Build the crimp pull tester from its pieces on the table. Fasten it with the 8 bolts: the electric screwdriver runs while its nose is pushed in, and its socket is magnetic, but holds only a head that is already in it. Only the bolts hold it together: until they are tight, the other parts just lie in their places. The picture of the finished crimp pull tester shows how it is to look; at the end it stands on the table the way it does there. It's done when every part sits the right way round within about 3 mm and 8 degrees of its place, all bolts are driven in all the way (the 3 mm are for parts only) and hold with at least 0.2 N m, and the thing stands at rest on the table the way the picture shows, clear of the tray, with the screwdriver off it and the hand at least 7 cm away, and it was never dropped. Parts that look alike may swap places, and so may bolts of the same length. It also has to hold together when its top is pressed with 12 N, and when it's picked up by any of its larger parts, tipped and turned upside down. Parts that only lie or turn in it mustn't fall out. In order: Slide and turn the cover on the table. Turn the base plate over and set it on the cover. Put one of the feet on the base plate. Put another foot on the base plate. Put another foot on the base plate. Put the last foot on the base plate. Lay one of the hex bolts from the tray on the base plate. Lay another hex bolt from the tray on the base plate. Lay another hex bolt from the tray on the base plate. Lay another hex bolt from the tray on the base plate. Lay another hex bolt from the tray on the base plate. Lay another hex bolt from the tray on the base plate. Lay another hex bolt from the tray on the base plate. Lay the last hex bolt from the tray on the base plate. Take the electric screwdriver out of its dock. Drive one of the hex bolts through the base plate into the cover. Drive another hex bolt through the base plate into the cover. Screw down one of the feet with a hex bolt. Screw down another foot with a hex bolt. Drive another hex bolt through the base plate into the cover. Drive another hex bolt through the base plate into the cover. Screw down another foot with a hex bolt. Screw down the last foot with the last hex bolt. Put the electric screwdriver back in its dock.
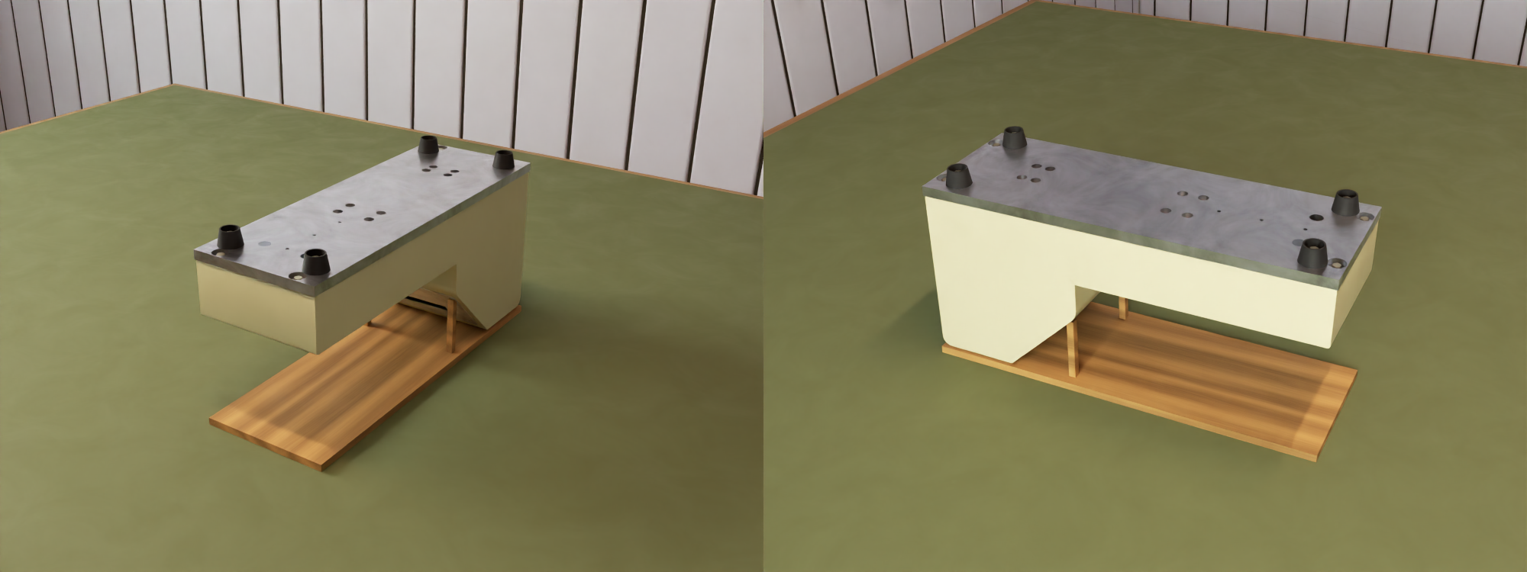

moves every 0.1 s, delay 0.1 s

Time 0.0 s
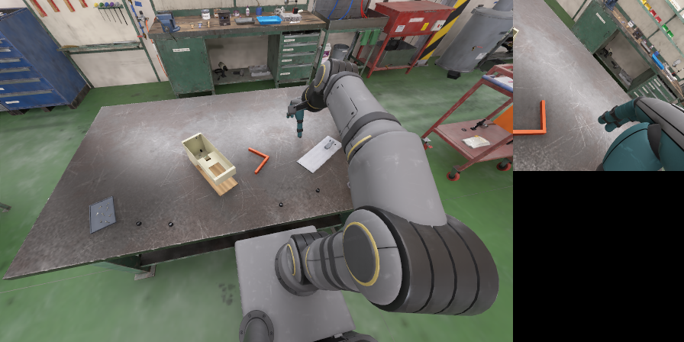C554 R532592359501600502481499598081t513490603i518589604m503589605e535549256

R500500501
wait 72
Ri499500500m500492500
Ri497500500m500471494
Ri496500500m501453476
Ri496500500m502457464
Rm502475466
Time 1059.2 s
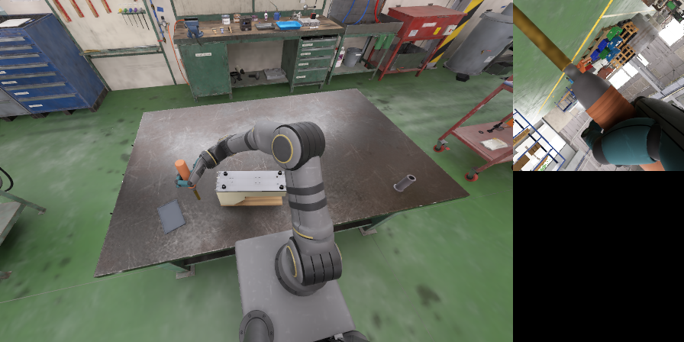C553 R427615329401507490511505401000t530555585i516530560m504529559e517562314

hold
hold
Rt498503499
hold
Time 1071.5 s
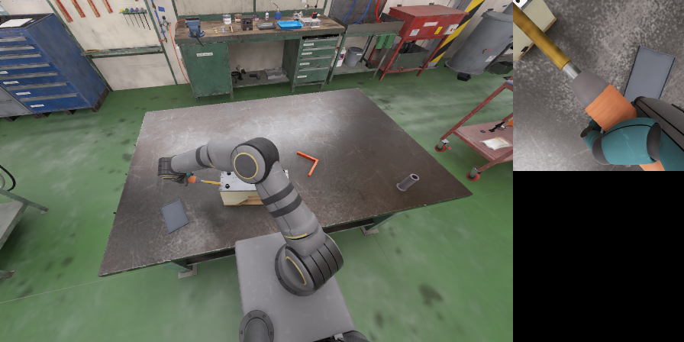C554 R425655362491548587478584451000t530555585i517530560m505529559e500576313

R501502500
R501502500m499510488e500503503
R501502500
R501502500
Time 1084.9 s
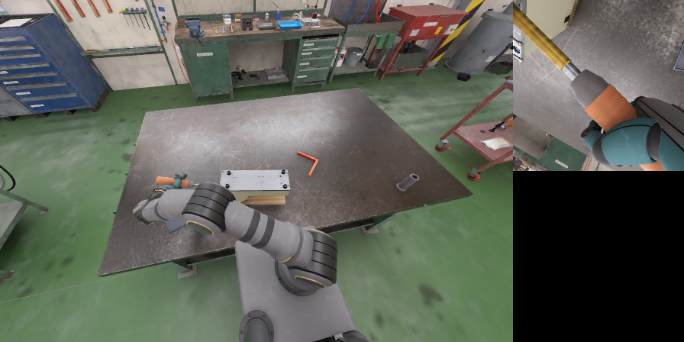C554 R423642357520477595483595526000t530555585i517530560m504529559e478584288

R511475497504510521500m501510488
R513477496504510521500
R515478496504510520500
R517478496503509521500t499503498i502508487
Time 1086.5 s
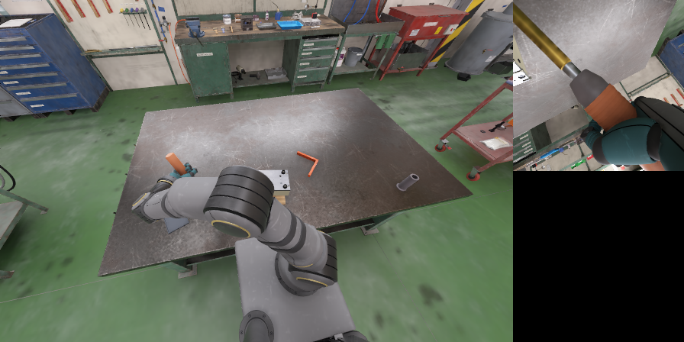C554 R448621347566505575432544558000t530555585i517530560m505529559e495561281

R524496487503509519500
R520498489502507516500
R515498492502506512500m500510488
hold
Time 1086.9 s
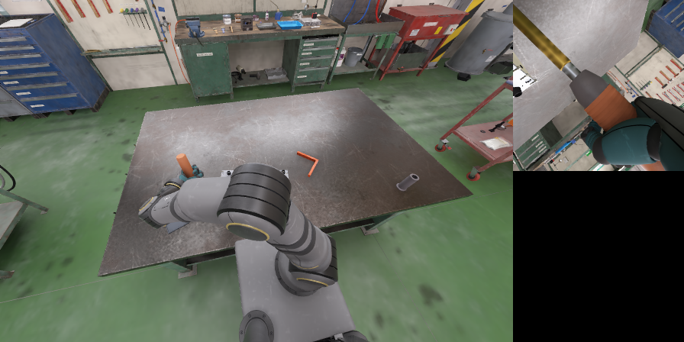C554 R456621342570516569430528565000t530555585i517530560m504529559e500557278

R504499498500502504500
hold
Ri502508486
hold
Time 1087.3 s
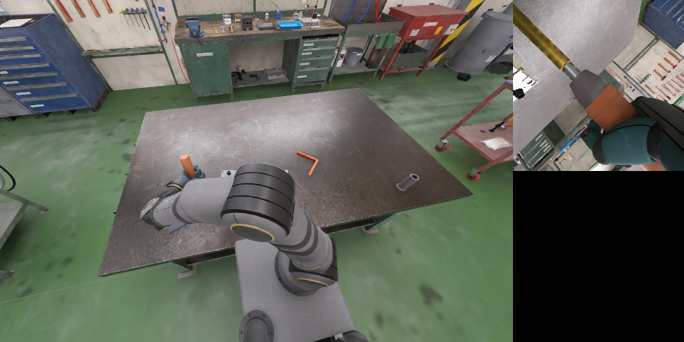C554 R457621341571519568430524567000t530555585i517530560m504529559e502557278

Rm501510488
hold
hold
hold
hold
hold
hold
Rm500510488
Ri501508486
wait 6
Rm499510488
hold
hold
hold
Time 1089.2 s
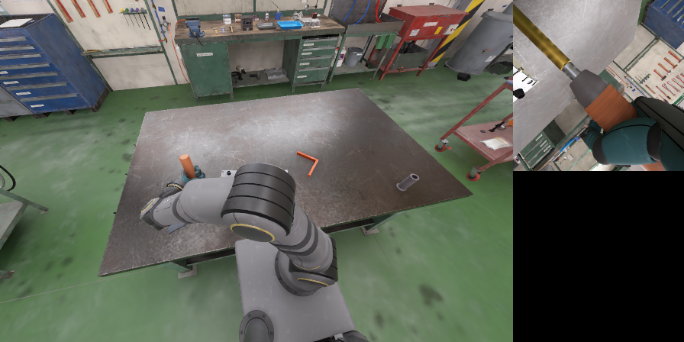C554 R457621341571519568430524567000t530555585i516530560m504529559e502556278

hold
hold
Rm501510488
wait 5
Ri502508487
hold
hold
hold
hold
Rt498504498
hold
hold
R502499498
R504499493500500501500
R505499492m499511489
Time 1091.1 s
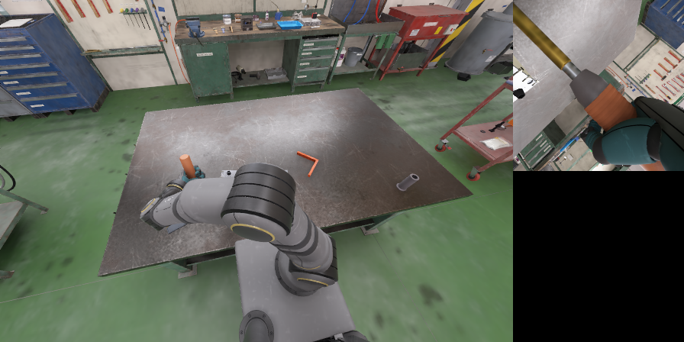C554 R457621341571519568430524567000t530555586i517530560m505529559e502556278

hold
hold
hold
Rm500510488
hold
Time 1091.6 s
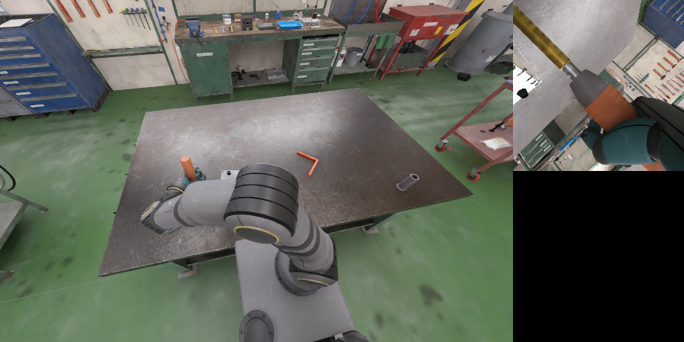C554 R458621339571519568430524567000t530555586i517530560m504529559e503556277

hold
hold
Rm501510488
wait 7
Rm500510487
hold
hold
hold
hold
hold
Rm499510488
hold
hold
hold
hold
Ri501508486
hold
Rm500510487
hold
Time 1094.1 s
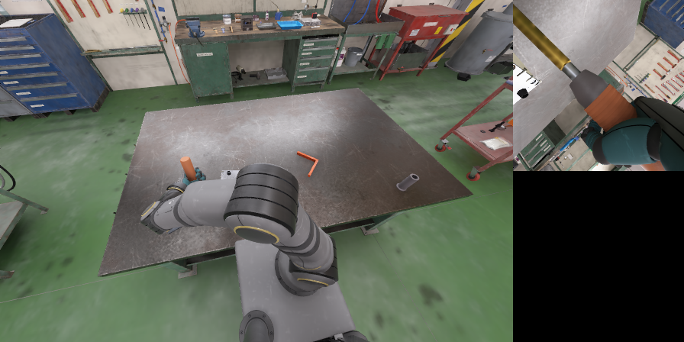C554 R458621339571519568430524567000t530555586i516530560m504529559e503556277

Rm501510488
Rt499503498
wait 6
R503499503500500501500
R509500509503500501500i502508486
R517502517506500502500
R524503524509500502500
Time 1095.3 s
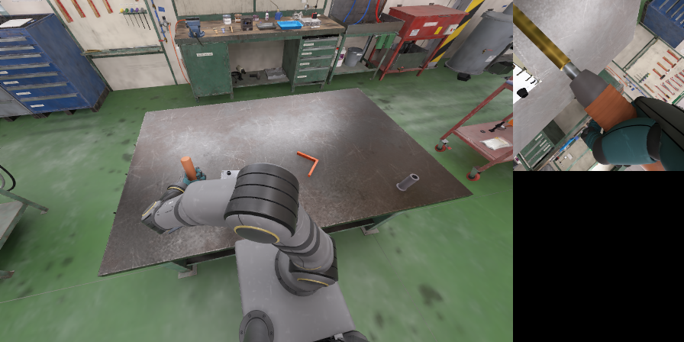C554 R459621340571519568430523567000t530555585i516530560m505529559e503556277

R527504528511500503500
R528504528511500503500
R528505527511500503500
R524506523509500502500
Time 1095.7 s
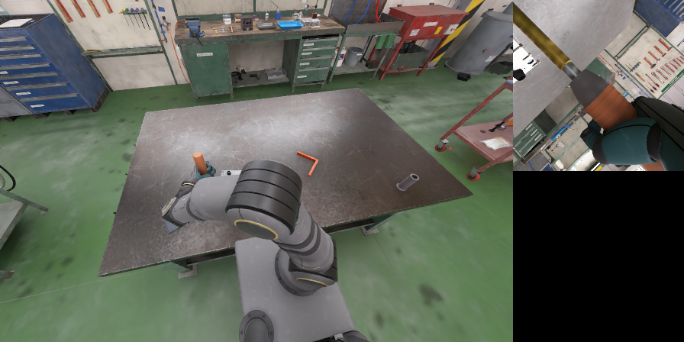C554 R466622348571512570429513570000t530555585i517530560m505529559e503556279

R518507518507500501500t498503498
R511505510
R506502505
hold
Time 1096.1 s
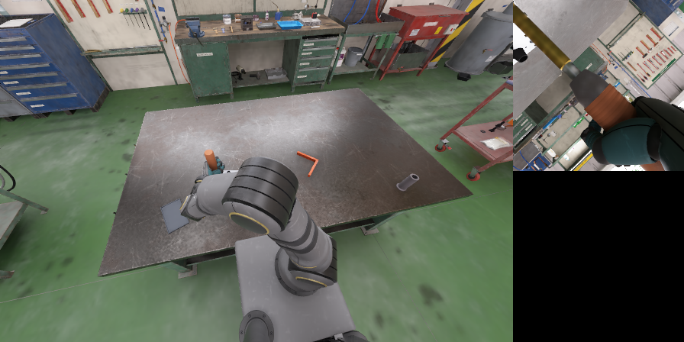C554 R473624354571507570429506571000t530555585i517530560m505529559e502557281

Rm499510488
hold
hold
hold
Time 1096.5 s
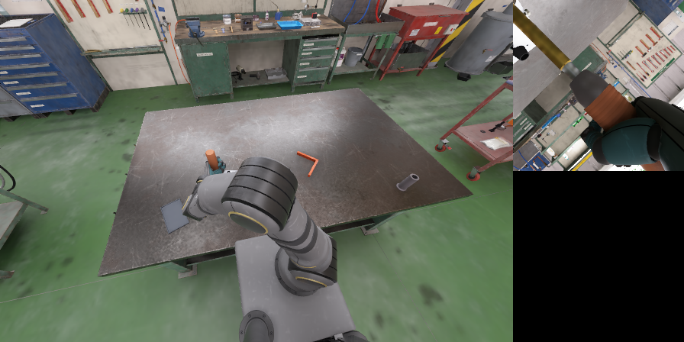C554 R473625354571507570429506570000t530555585i517530560m504529559e502557281

Rm500510488
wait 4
Rm501510488
R501499501500500501500
hold
hold
Rt498504498
hold
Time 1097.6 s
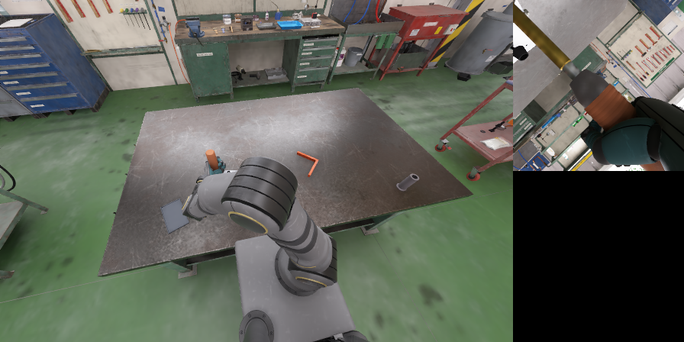C554 R473625354571507570429505571000t530555585i516530560m505529559e502557281

hold
hold
Rm500510488
hold
hold
Ri501508487
hold
Rm499510488
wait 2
R500501501
Ri502508487
R500502501
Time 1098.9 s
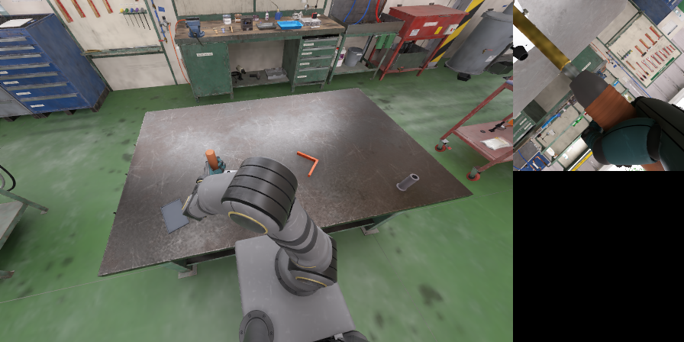C554 R473625354571507570429505571000t530555585i516530560m504529559e501557281

R501502500
R502502500m501510488
R501503500t499503498
hold
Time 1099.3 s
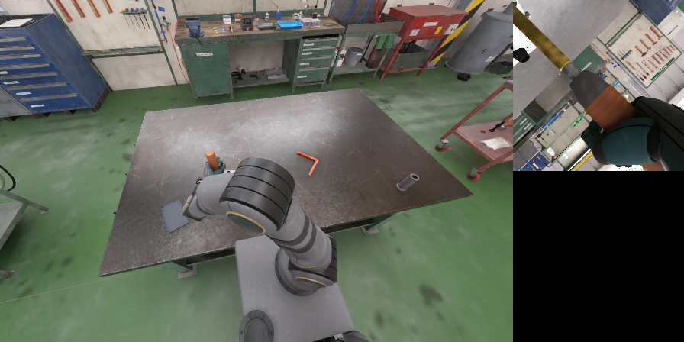C554 R473626354571507570429505571000t530555585i516530560m504529559e501557281

R501503501
R501499501
hold
hold
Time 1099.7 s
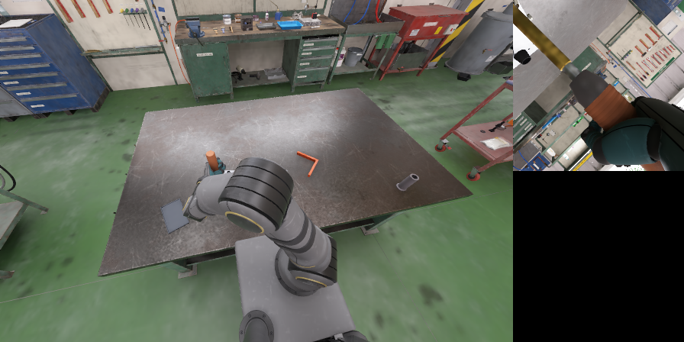C553 R473626354571507570429505570000t530555585i516530560m505529559e501558281

hold
R501499500
hold
hold
hold
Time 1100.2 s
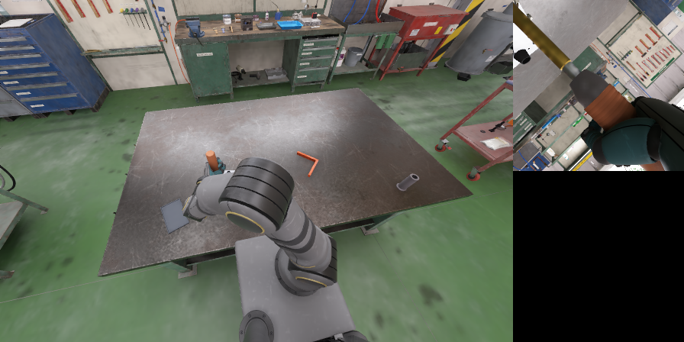C554 R473626354571507570429505570000t530555585i517530560m505529559e501557281

R501498501
hold
R500497501
hold
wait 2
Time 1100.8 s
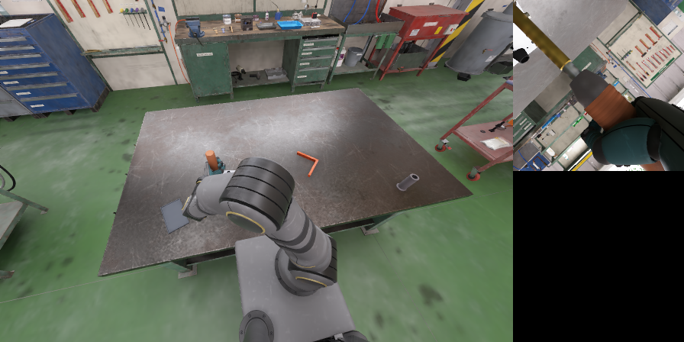C554 R473625354571507570429505571000t530555585i517530560m505529559e501557281

Rm499511489
Rt498504498
hold
Rm500510488
hold
R500499501
R499499501
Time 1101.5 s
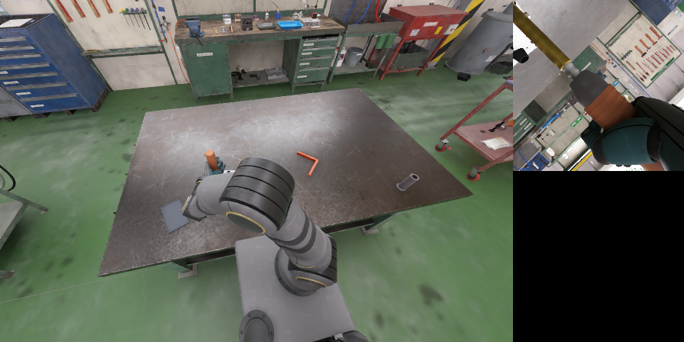C554 R473625354571507570429505571000t530555585i517530560m504529559e501557281

R498499501
R498499501
hold
R499500502
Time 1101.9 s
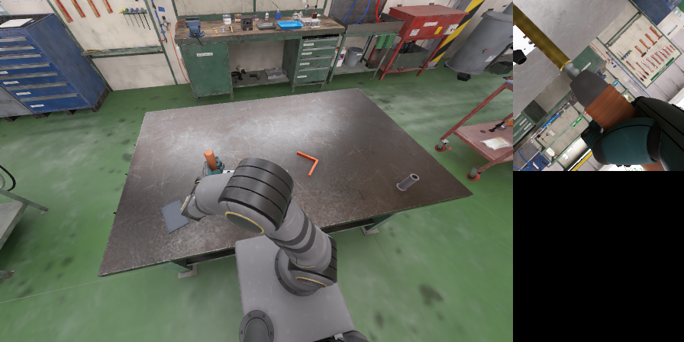C554 R472625354571507570429505571000t530555585i517530560m504529559e501558281

R499500502
R499500502m501510488
R499500502
R499500502
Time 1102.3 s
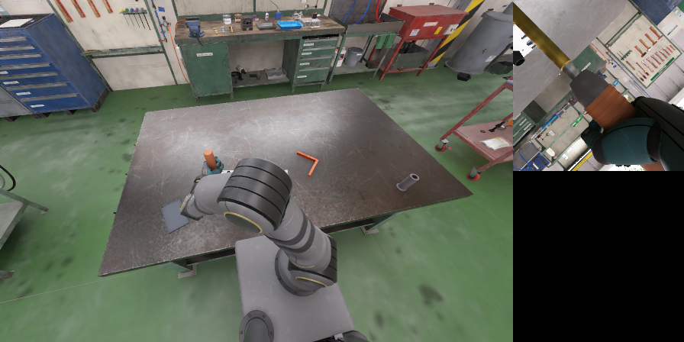C554 R471626355571507570429505571000t530555585i517530560m505529559e500558281

R498499502
Rm500510487
hold
hold
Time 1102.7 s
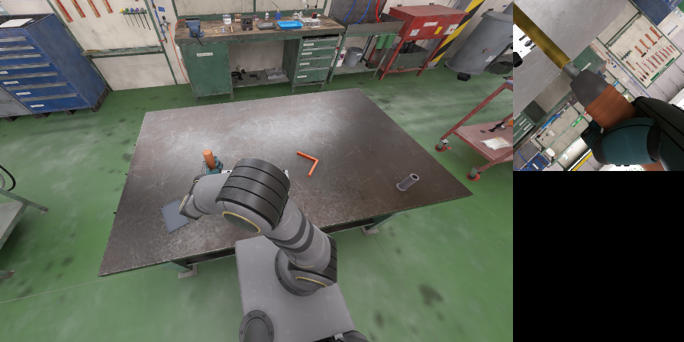C554 R470626355571507570429505571000t530555585i517530560m505529559e500558281

hold
Ri502508486
hold
Rt499503498
hold
R501495500
R500490498499500500500
R493488489495500500500m499510488
R484489478491500499500
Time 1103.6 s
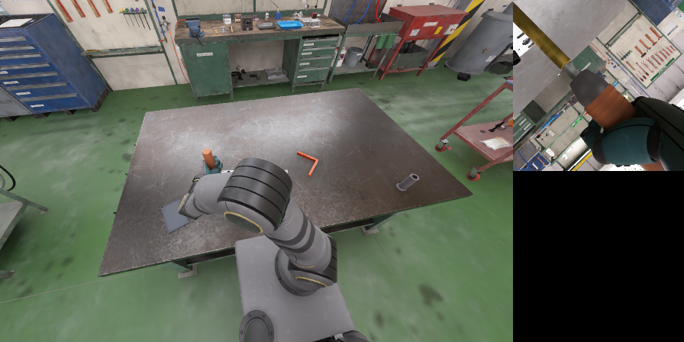C554 R470623354571507570429506570000t531555585i517530560m505529559e501557281

R475491467487500498500
R471493461485500497500
R473495464486500497500
R479496471488500498500
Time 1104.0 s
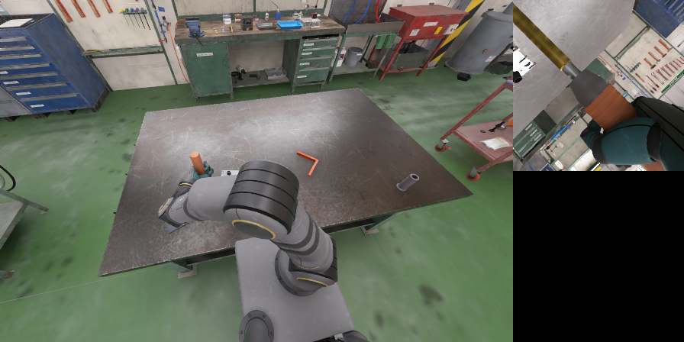C554 R462622344571514569430517569000t531555585i517530560m504529559e503556279

R487497482
R494498491
Ri501508486m501510488
hold
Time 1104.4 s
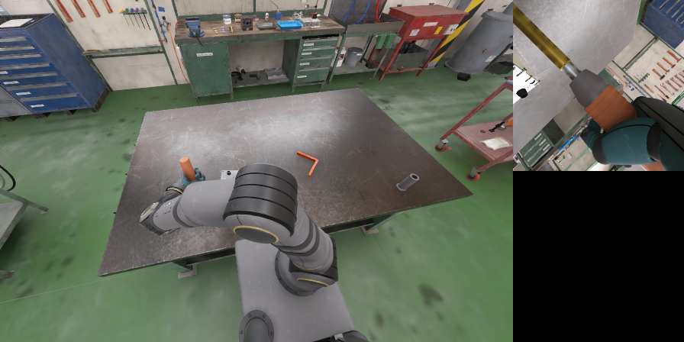C554 R457621338571518568430524567000t531555585i517530560m504529559e502556277

hold
hold
hold
hold
Rt498504498
hold
hold
hold
hold
hold
hold
hold
hold
Rm500510487
hold
Rt498503499
hold
hold
hold
hold
hold
hold
Ri502508487
Rt498504497
Rm500510488
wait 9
Rt498503499
hold
R506500507502500501500
R513501515505500502500
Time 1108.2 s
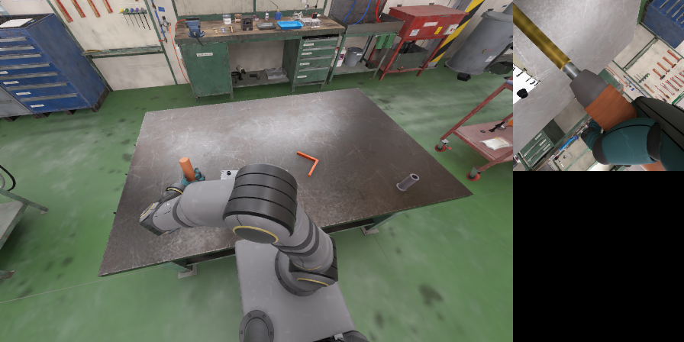C554 R458621338571518568430523567000t530555586i517530560m505529559e502556277

R521502524508500502500
R525503528510500503500
R528503530511500503500
R529504530511500503500
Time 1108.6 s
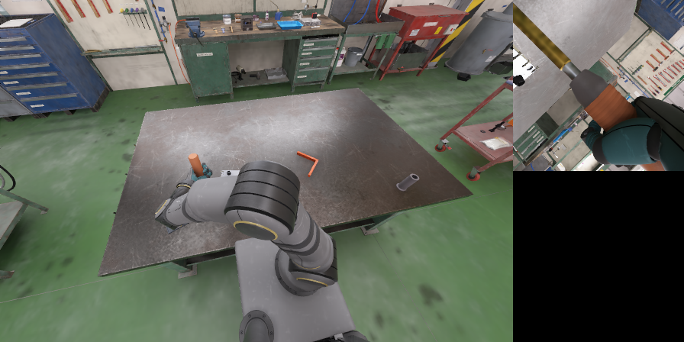C554 R464622345571514569430516569000t530555586i517530560m505529559e503556278

R526506528510499502500
R521508523508499502500t499503498
R514506516
R508504508502500501500
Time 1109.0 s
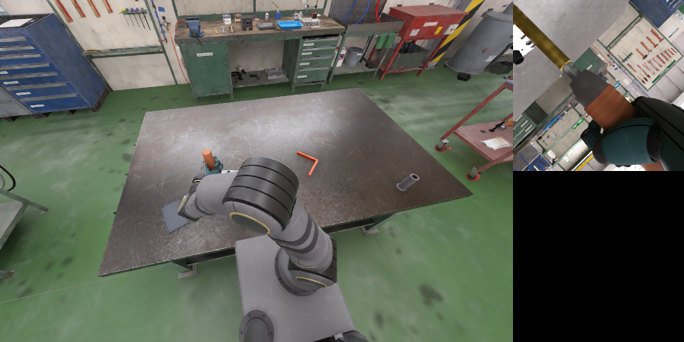C554 R471624354570507571429506570000t530555586i517530560m505529559e502557280

hold
R502499501t498503498
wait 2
Rt498503498
hold
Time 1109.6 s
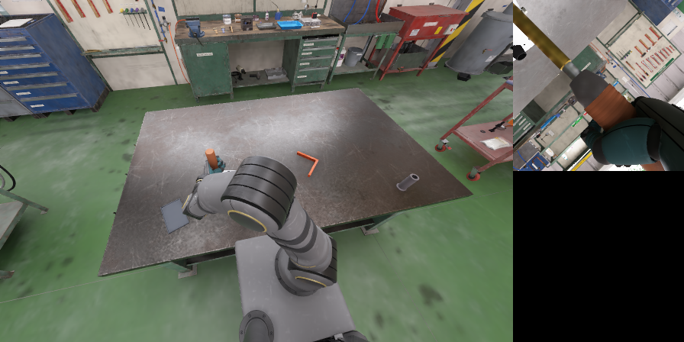C554 R473624355570506571429505570000t530555585i517530560m505529559e502557281

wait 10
Rm500511489
Ri501508487
hold
hold
hold
Rm500510488
hold
hold
hold
hold
Rt499503499
R501500500
R500501500
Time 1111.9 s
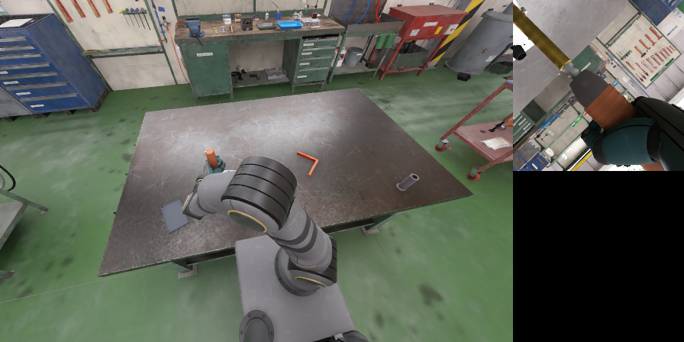C554 R473624355570506571429505570000t530555585i516530560m504529559e502557281

R500502499
R501502499m500510487
R501502500
R502502500
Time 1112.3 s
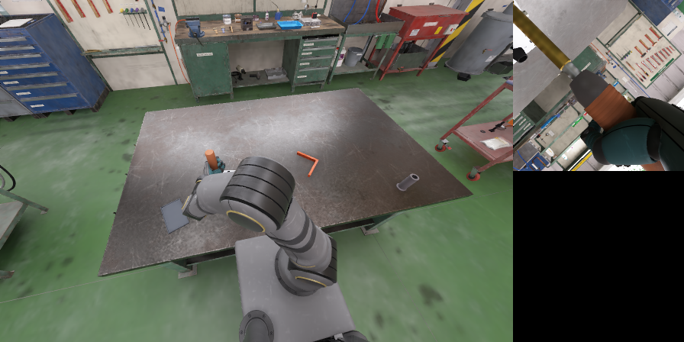C554 R472625355570506571429505570000t530555586i516530560m504529559e501557281

hold
R502502501t499504497
R501502501
R501503501
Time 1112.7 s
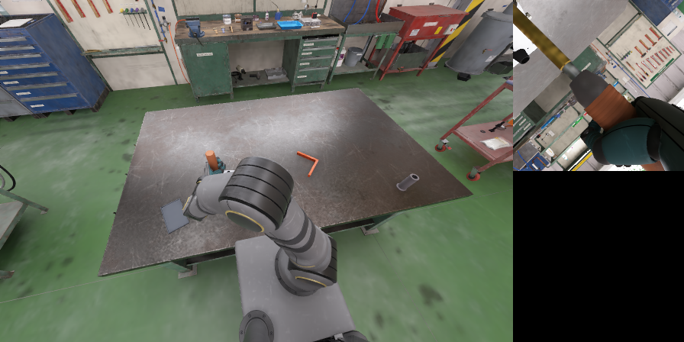C554 R473626355570507571429505570000t530555585i516530560m504529559e501558281

R501499500i502508486
hold
hold
hold
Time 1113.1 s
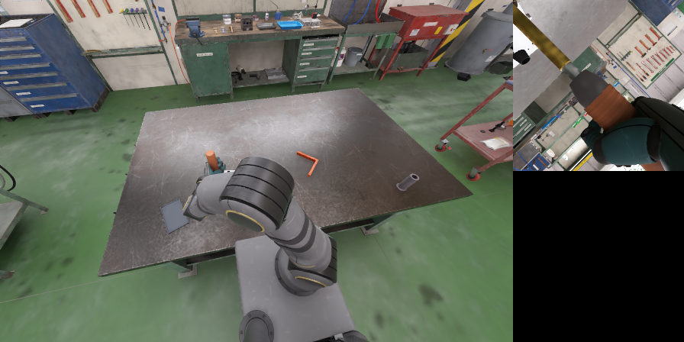C554 R473626355570507571429505570000t530555585i517530560m504529559e501558281

R501499501
hold
hold
R501498501
hold
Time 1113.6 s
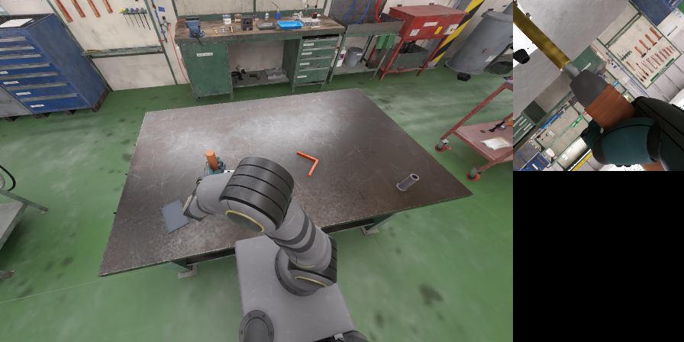C554 R473626355570507571429505570000t530555585i517530560m504529559e501558281

R501497500
hold
Rt498503499
hold
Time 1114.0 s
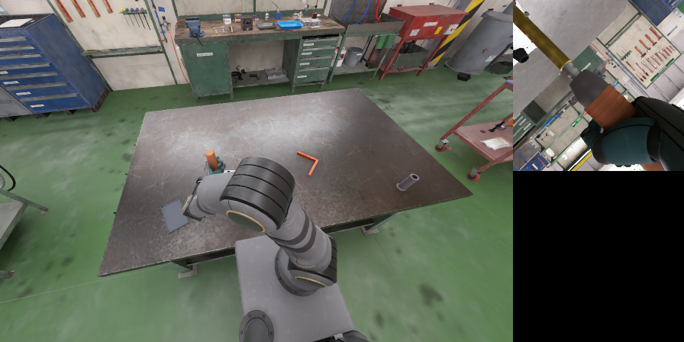C554 R473625354570506571429505570000t530555586i517530560m505529559e501557281

hold
Rm501510488
hold
Rt498504498
R500500501
hold
R499500501m500510488
R498500502
R497500502
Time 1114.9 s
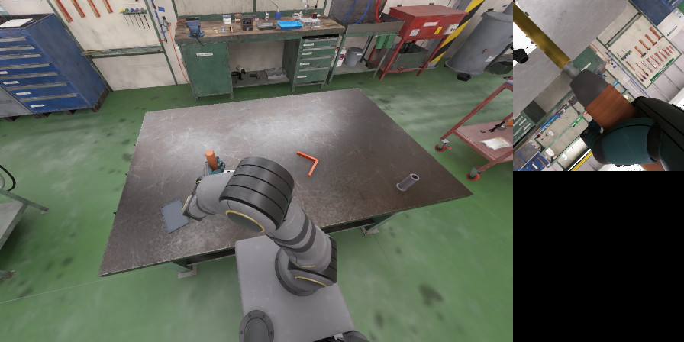C554 R472626355570506571429505570000t530555586i517530560m505529559e501558281

Rt498504497
R498499501
R498499501
hold
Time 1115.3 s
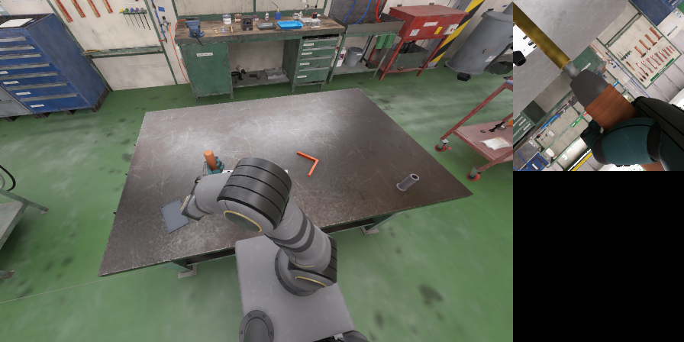C554 R471626355570506571429505570000t530555585i517530560m505529559e500558282

hold
hold
Rm499510488
hold
